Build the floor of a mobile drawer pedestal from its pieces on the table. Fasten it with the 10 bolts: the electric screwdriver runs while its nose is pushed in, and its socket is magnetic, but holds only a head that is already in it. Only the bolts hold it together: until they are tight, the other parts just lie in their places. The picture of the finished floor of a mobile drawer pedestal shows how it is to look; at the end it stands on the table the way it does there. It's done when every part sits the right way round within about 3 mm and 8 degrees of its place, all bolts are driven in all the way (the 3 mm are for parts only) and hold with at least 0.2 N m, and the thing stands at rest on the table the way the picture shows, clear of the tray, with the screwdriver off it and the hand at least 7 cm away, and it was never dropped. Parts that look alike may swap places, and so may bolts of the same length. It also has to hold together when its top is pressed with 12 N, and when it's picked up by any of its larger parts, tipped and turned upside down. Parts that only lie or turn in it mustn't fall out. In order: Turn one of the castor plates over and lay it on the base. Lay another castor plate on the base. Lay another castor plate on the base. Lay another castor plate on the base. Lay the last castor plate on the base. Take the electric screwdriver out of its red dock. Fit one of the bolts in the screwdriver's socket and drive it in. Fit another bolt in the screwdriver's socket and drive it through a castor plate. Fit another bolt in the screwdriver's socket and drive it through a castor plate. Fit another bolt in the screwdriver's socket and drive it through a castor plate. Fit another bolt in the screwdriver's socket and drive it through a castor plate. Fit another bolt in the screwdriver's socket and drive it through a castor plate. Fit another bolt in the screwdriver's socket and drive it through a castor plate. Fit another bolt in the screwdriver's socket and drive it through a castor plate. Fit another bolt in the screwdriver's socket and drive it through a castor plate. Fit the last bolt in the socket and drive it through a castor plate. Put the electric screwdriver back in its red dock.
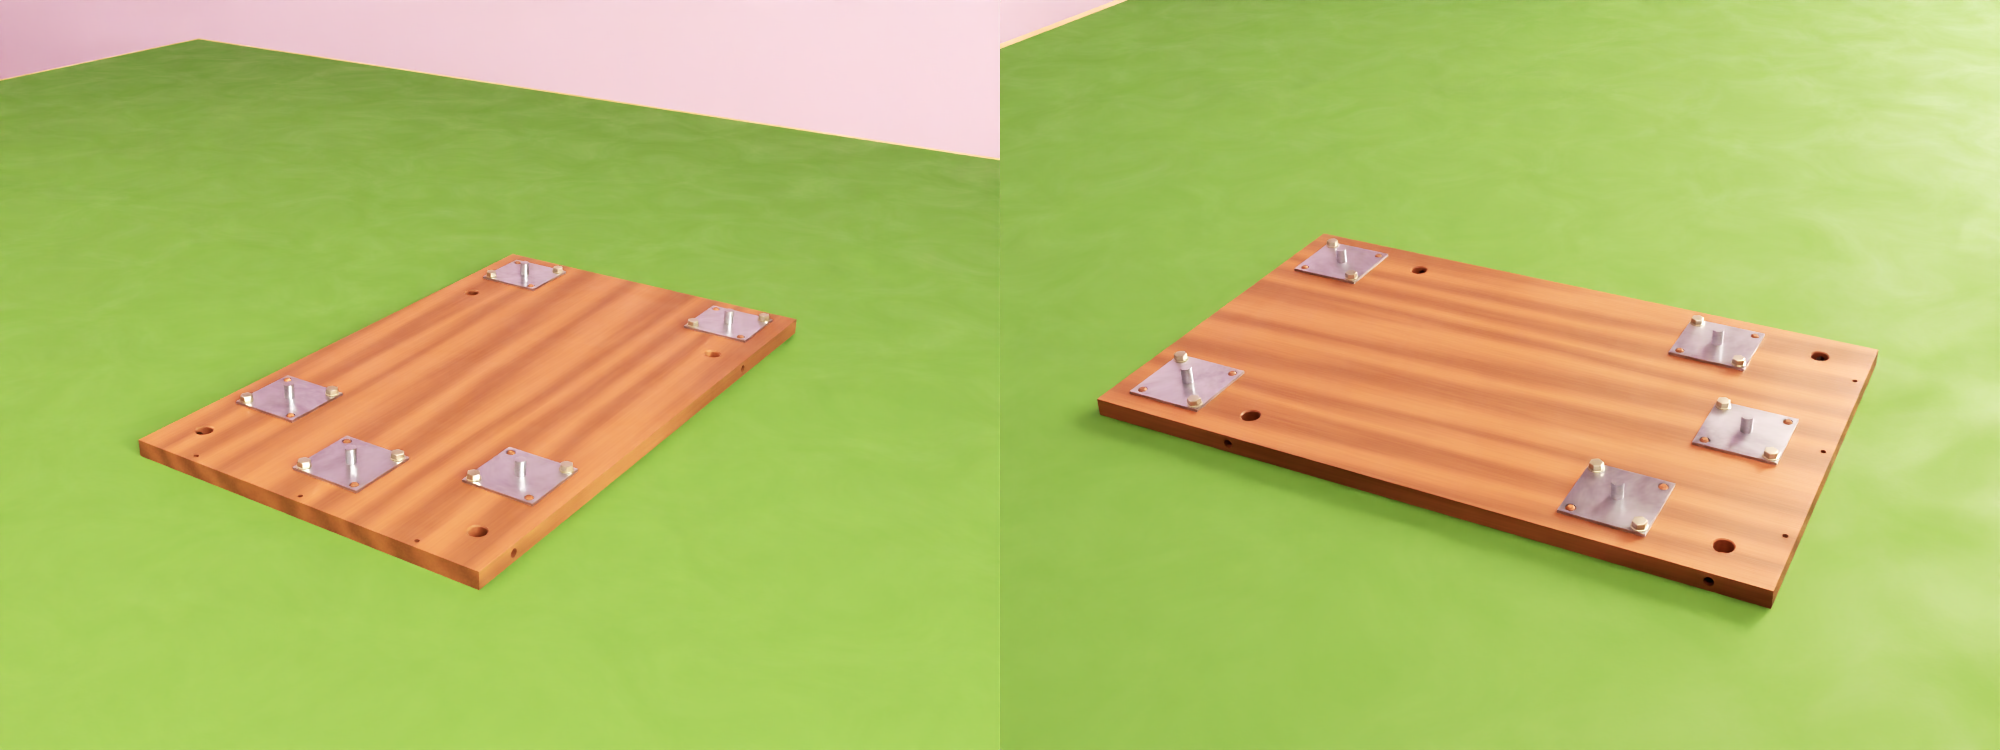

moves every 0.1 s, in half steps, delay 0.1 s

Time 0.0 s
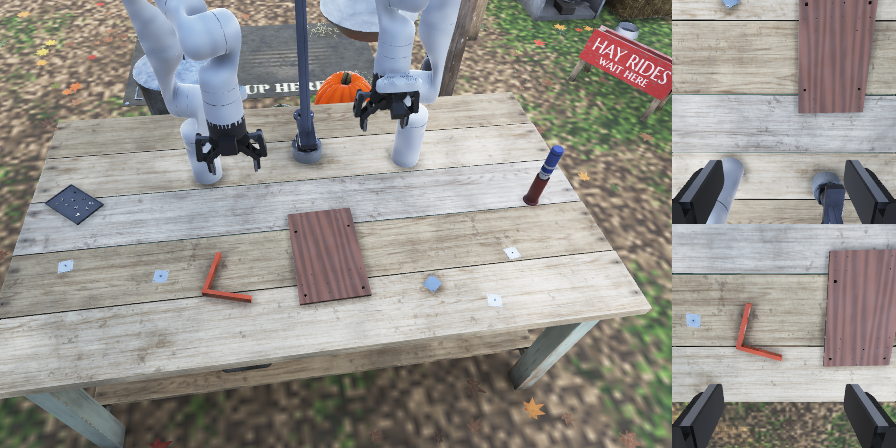C552 R453686433500600501599500515085e404598495 L536676463500600501401500486085e572596533

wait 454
L502502499500498500467
L505510495500492500500
L511520488500484500500
L517534479500476500500
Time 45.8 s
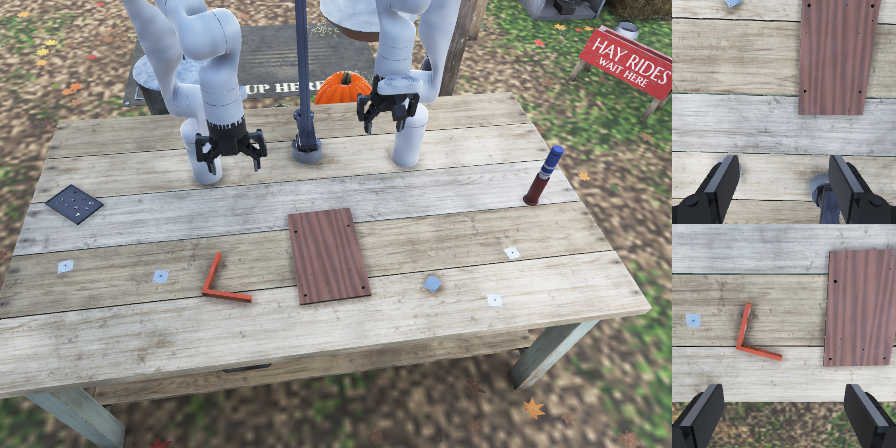C552 R453686433500600501599500515085e404598495 L537678462500600501402500482056e572596533

L523544471500470500500
L531558464500464500500
L538566460500458500500
L544572456500452500500
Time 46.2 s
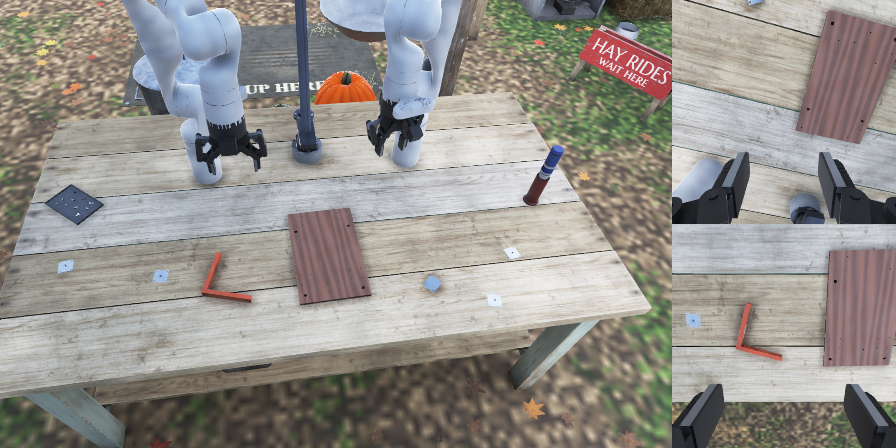C552 R453686433500600501599500515085e404598495 L542689456500600501409501459052e572597528

L543572454498450501500
L543572454498446501500
L541572455498442501500
L541572455498440501500
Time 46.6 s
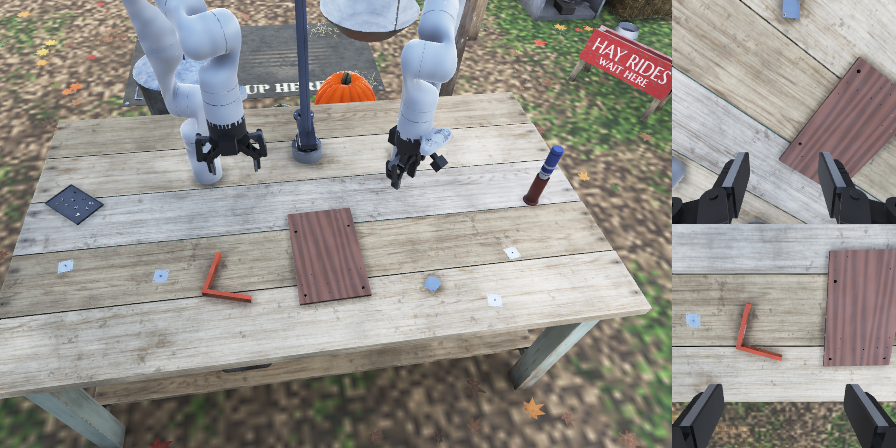C552 R453686433500600501599500515085e404598495 L552704446500600501432501427052e572599518

L539572455498440501500
L539572455498438501500
L539572454499438498500
L541570453499438498500
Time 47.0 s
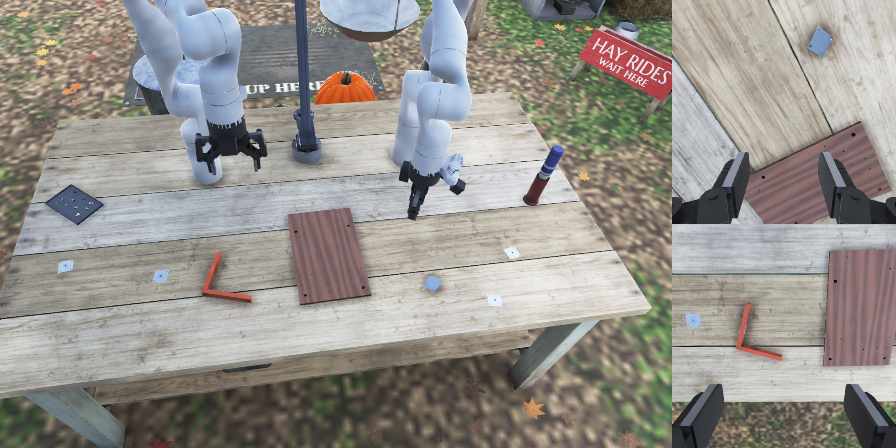C552 R453686433500600501599500515085e404598495 L559718437499600501466501406052e572602505

L541570453498440501500
L541572455498442501500
L539574455498444501500
L539574455498446499500
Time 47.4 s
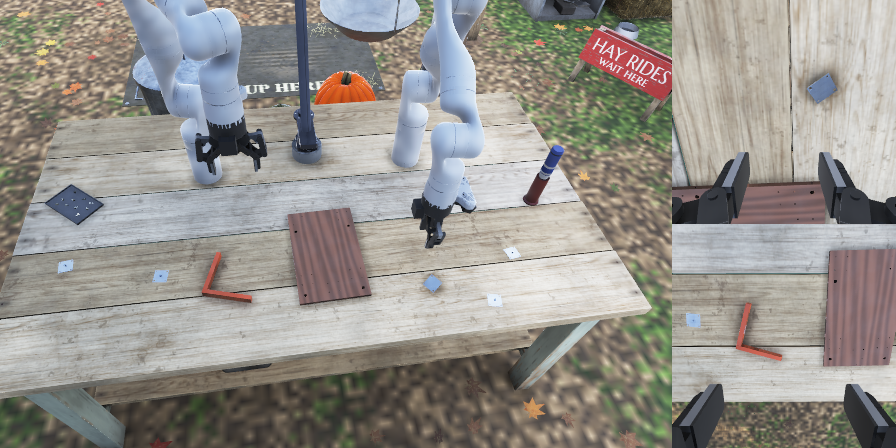C552 R453686433500600501599500515085e404598495 L569736426499600501515501401052e571609491

L540570459498448499500e493540438
L534564465498454501500
L525556472498458501500
L517550480498464499500
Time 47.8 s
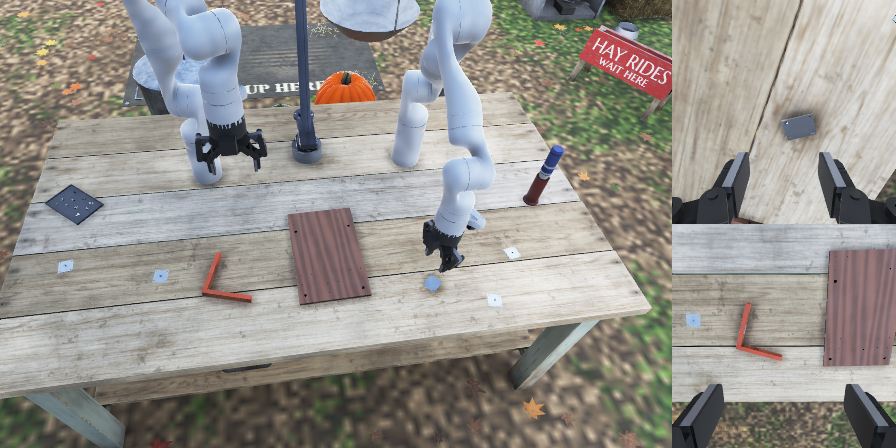C552 R453686433500600501599500515085e404598495 L577750418499600500550501414052e571617477

L511542488499470498500
L503530495500476500500
L499518496498484501500
L499508498498492501500
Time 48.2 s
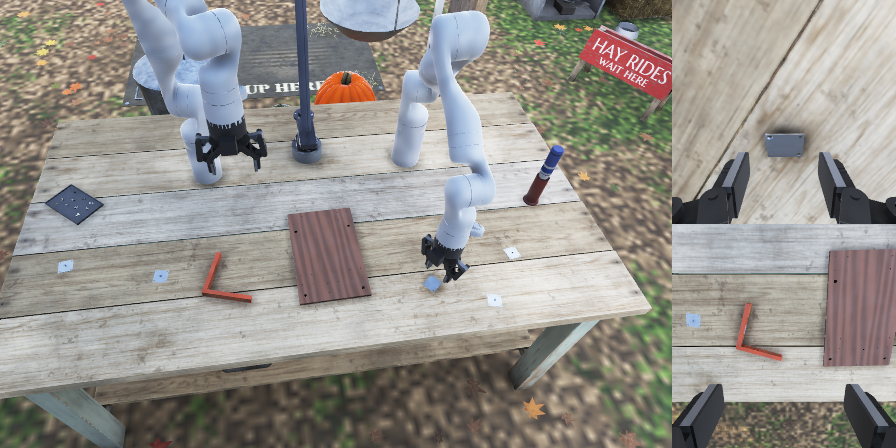C552 R453686433500600501599500515085e404598495 L579758416500600500568501426052e569623470

hold
hold
hold
hold
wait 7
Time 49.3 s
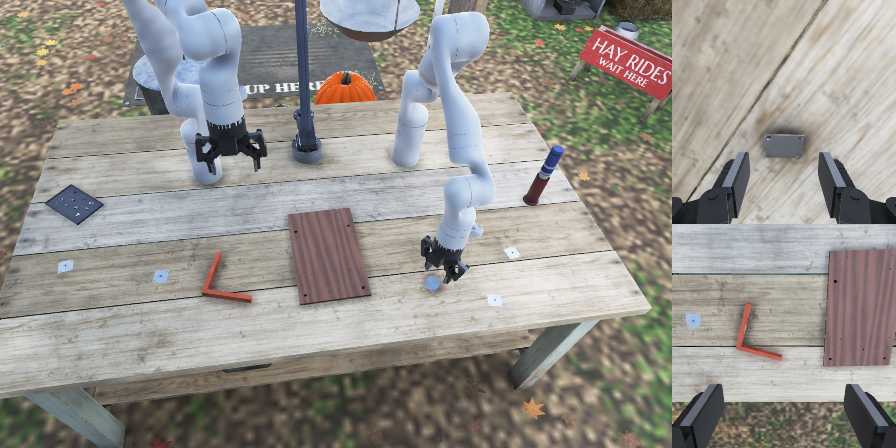C552 R453686433500600501599500515085e404598495 L579759415500600500569500428052e569623470

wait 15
L500506500
L498516499500502500500
L498526499
L497528497500502500500
L496528495500502500500
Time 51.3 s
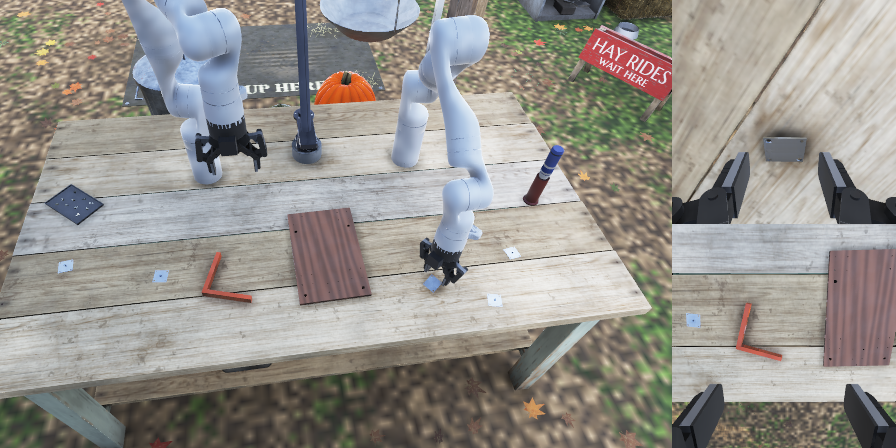C552 R453686433500600501599500515085e404598495 L578762415500600500569500427052e569625468

L495524495
L495520497500502500500
L498516499
L499512498
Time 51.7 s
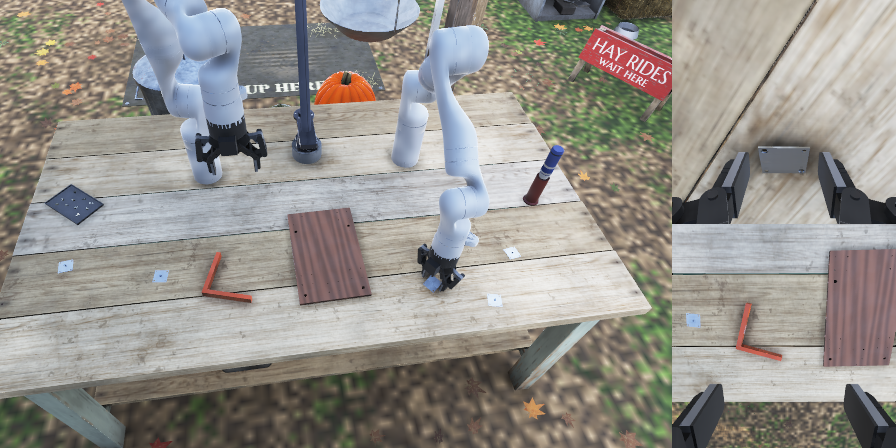C552 R453686433500600501599500515085e404598495 L577767414499600500568500426052e569628465

L500508500
L498504501
hold
hold
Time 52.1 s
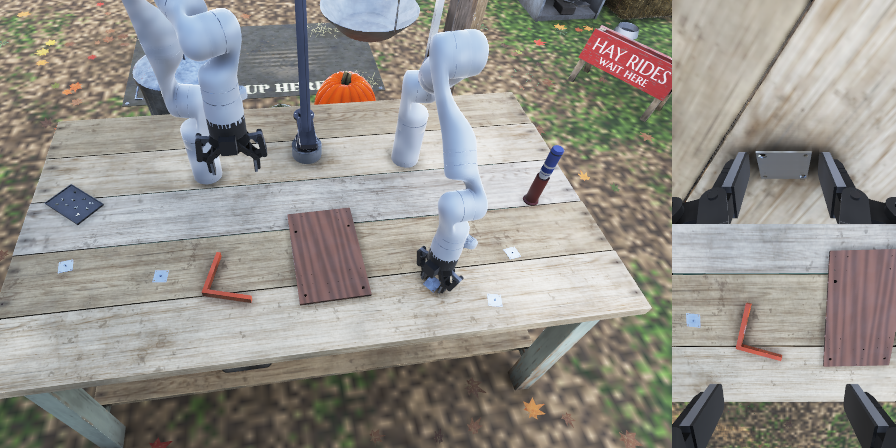C552 R453686433500600501599500515085e404598495 L577769414499600500567500426052e569629464

hold
L500500500500500500460
L500500500500500500460
L500500500500500500460
L502500499500500500460
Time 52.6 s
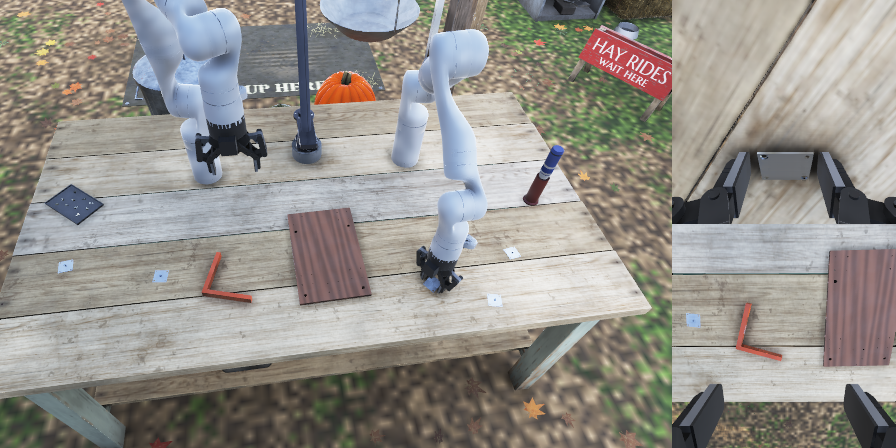C552 R453686433500600501599500515085e404598495 L577769414499600500567500426042e569629464

L500500500500500500490
L500500500500500500490
L500500500500500500490
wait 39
R500500500499502498460 L500498500
R506508500503518489460 L499490498
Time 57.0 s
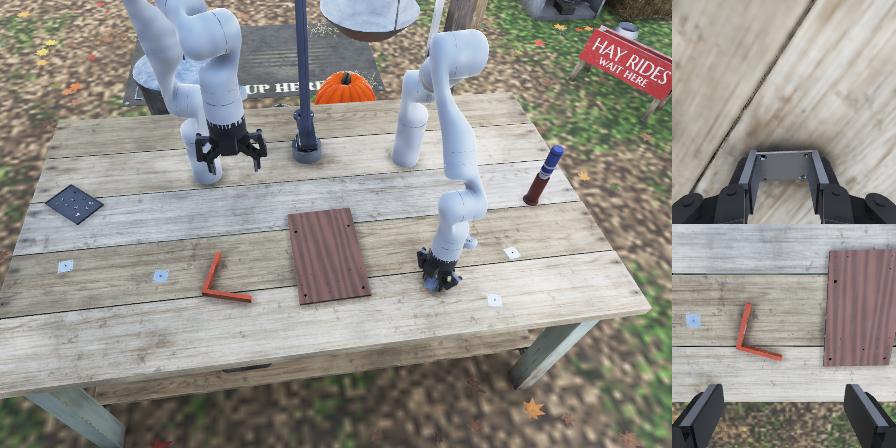C552 R453686433500600501599500514085e404598495 L577769414499600500567500426035e569629464

R513516501506538477460 L499478498498498501500
R520530498511550472500 L498460499495482510500
R530538498512552469460 L491448505492464523500
R535544498514550469472 L477440507490454532500
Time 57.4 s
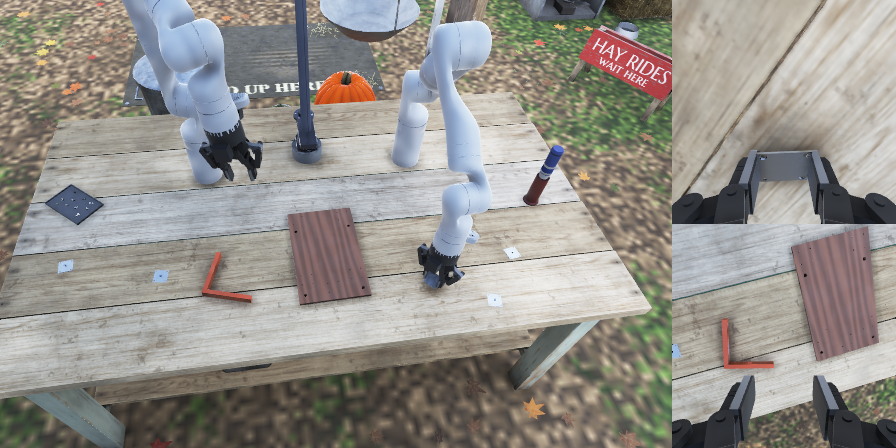C552 R457690433516599504598484486045e403598497 L577763414495600497574502433035e571626467

R537544500518550468500 L458442514493452535500e540458551
R538544502522550469500 L442450517496452537500
R537546500525550470500 L437460518498452538500
R537544500527548469500 L436466523501454539500
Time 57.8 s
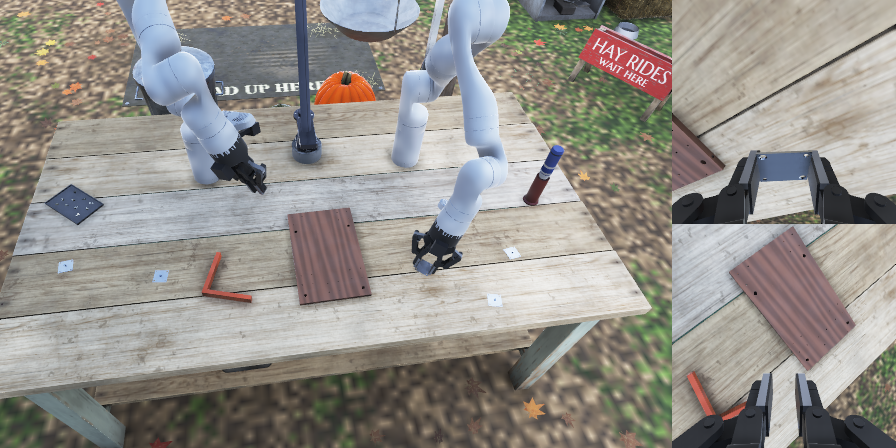C552 R465700433539592507580470449018e401599495 L567752417473595487590520462035e579617477

R535544500529546471500 L436468523501456539500
R534540501530544473500 L435472521505458540500
R531540499530540475500 L437476520507460540500e548496522
R529538500531536477500 L439476520509464539500
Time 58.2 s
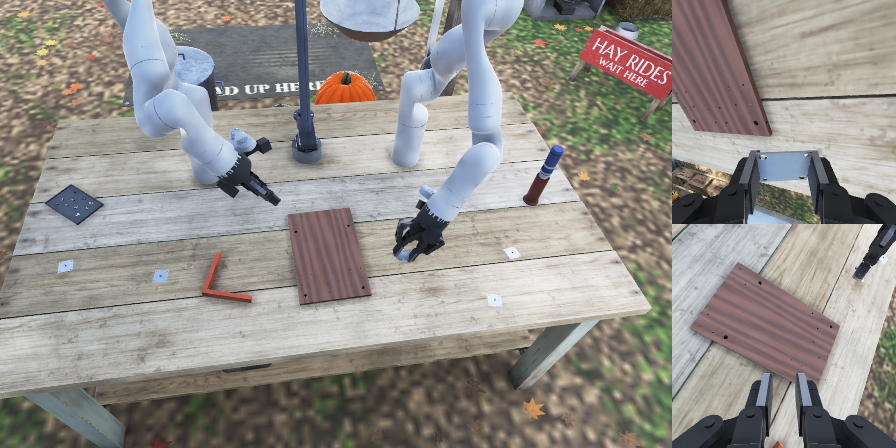C552 R471708433557582509556470423017e397601487 L555746421456587478590543489035e586613484

R529538500531532477500 L441478519509468537500
R530536502531530479500 L443480520511470538500
R530534502533528478500 L445482520511470538500
R530532502533526478500 L445482518513472538500
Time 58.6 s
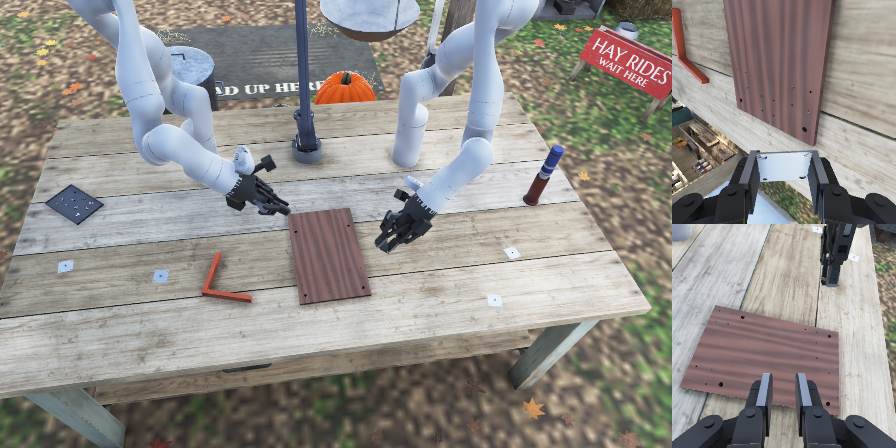C552 R479717433573567511528485405017e392606474 L541741426438573470572568517035e595614487

R529534500534526480500 L443482518515474537500
R532532501538526479500 L441480521516476541500
R534532501540524478500 L439478520517476543500
R537532500543524477500 L439476520520476546500
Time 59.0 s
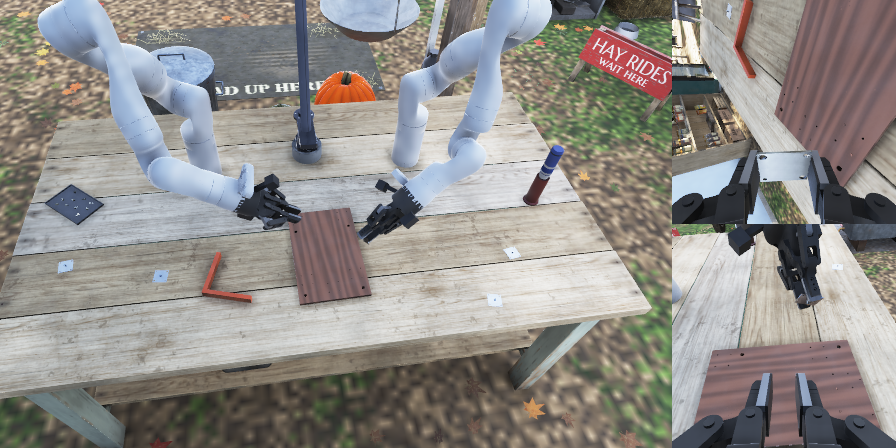C552 R485724433585552512509509401017e384617459 L529737430426557464545581537035e602618484

R544530502549522476500 L440476521522476548500
R545524504553520474500 L445478520525478551500
R545516506553518474500 L452480516527482551500
R537508504554516476500 L465484510527486551500
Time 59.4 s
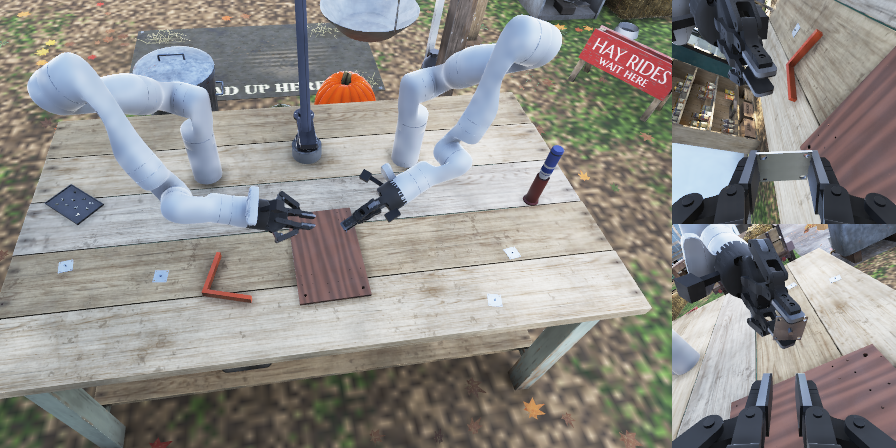C552 R494730434594531514498544410017e377636440 L516732434416536459508582557035e609628475

R526504505552512477500 L476488509525488551500e564612440
R513502501537508483500 L487494506517492537500
R504500501516504491500 L495498504507498517500
hold
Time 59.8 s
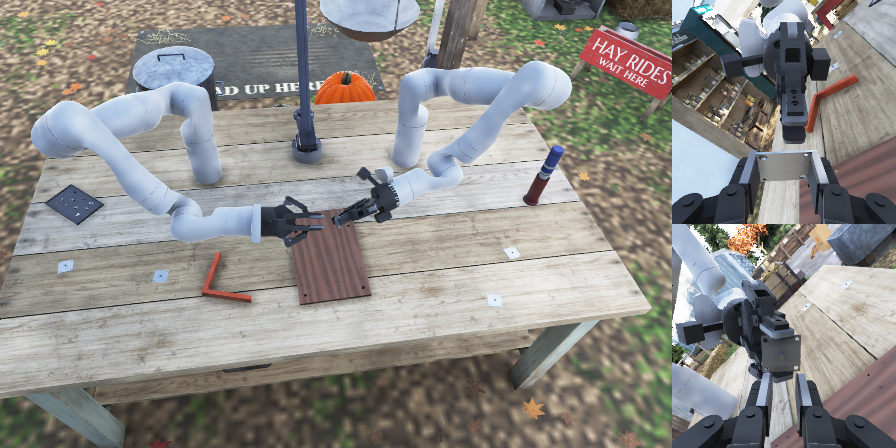C552 R499731434598514513500569428017e374655428 L512730435412517457480571568035e619647464

hold
hold
hold
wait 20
R504500501500498500500
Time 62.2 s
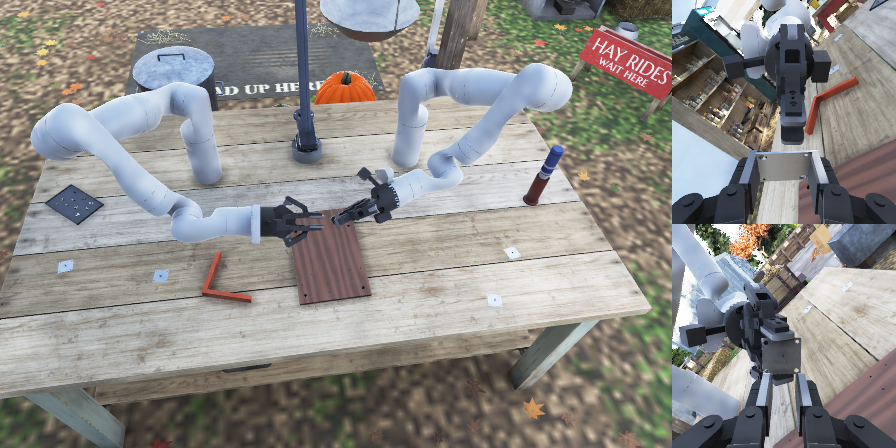C552 R499731434598513513500570428017e373656428 L512730435411517457480570568035e620648464

R512498499501496502500
R518496499501494502500
R522496498501494502500
R520496498501494502500
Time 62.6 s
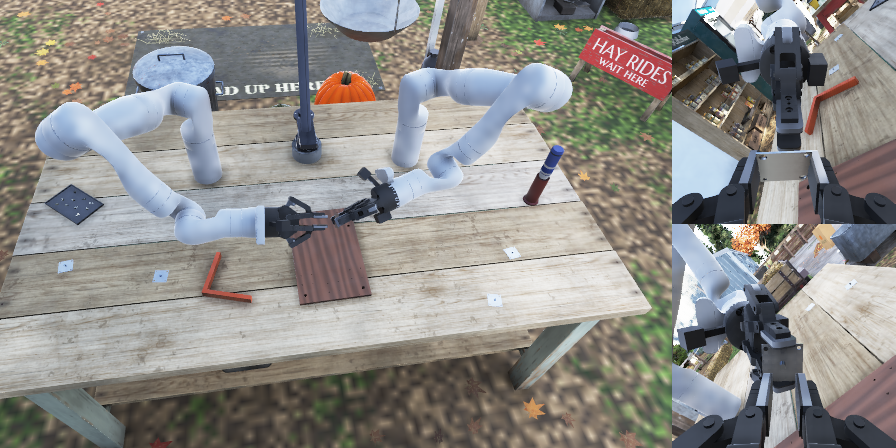C552 R501730434598514516501570428017e376655428 L512730435411517457480570568035e620648464

R518496499500494500500
R515498500500496500500
R511502501
R509500502
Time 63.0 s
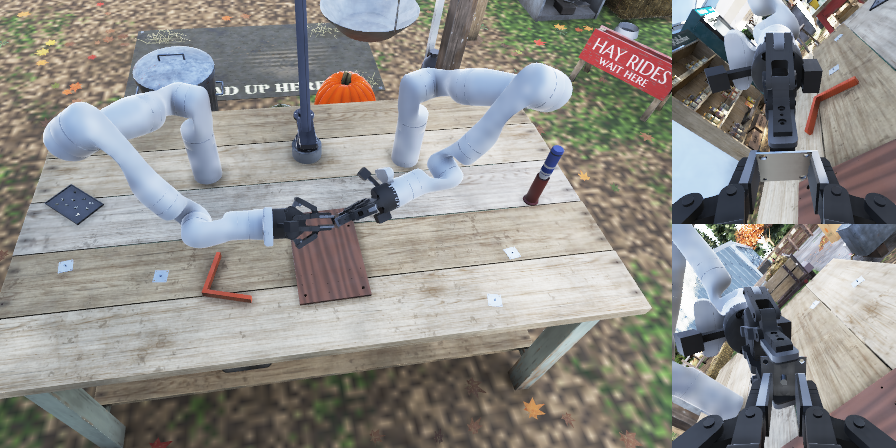C552 R505730434597515520504570429018e381654426 L512730435411517457480570568035e620648464

R507500502
R505500503
R504500501
hold
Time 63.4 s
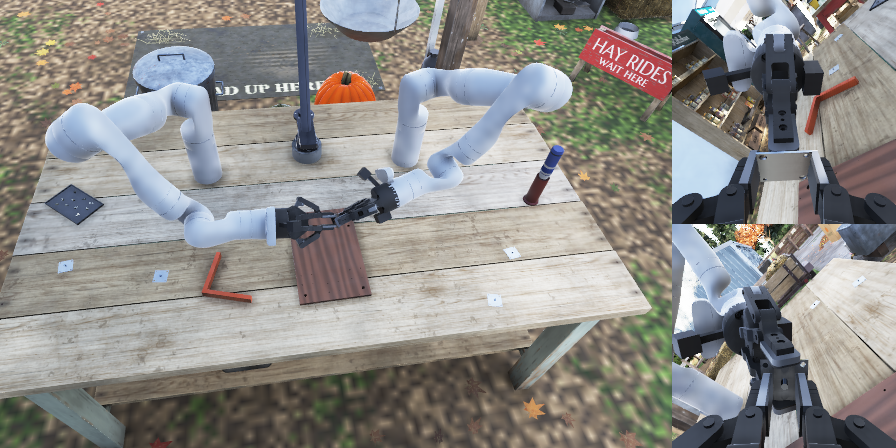C552 R507730434597515520504570429018e382655426 L512730435411517457480570568035e620648464

hold
R500502500500500500482
hold
hold
hold
